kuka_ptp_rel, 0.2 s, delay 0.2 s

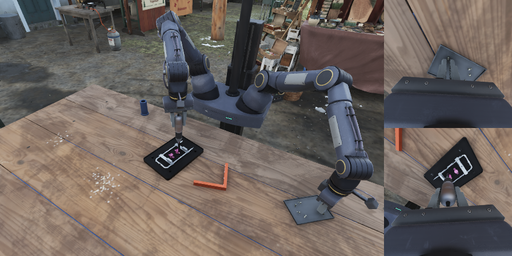R joints -13 43 18 75 -31 76 -5, 525 -51 951, -1 0 -100, 68 -73 0, 34. L joints 41 50 11 57 -28 64 -142, 514 551 786, 0 1 -100, 89 -46 -1, 7. Torso joints 455. Base. Camera 1104 316 1474, -69 -36 -63, -48 88 2

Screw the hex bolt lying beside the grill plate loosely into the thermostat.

R: PTP_REL {A1 -0.01, A2 0.05, A3 -0.01, A4 0.05, A5 -0.02, A6 -0.09, A7 0.05}
R: GRIP(0.0)
L: GRIP(8.7)
